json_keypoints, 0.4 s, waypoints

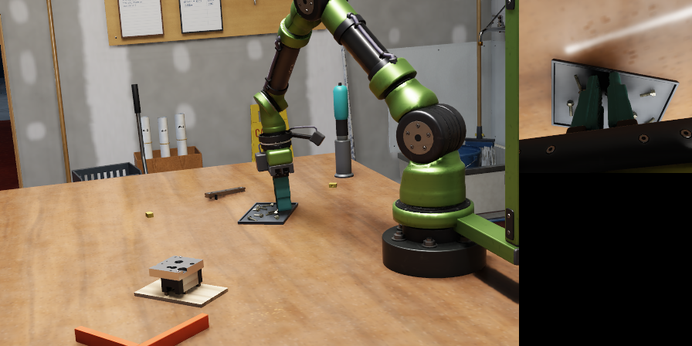R 148 -404 22, -6 1 -100, 12 99 0, 12. Camera 561 1185 455, -22 -95 -22, -97 24 -7
{"arm": {"points": [155.9, -405.5, 141.3, 146.5, -420.2, 21.5, 150.5, -388.4, 21.6]}}

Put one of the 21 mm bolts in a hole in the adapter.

{"arm": {"points": [156.7, -405.2, 138.5, 147.5, -419.8, 18.7, 151.4, -388.0, 18.8]}}
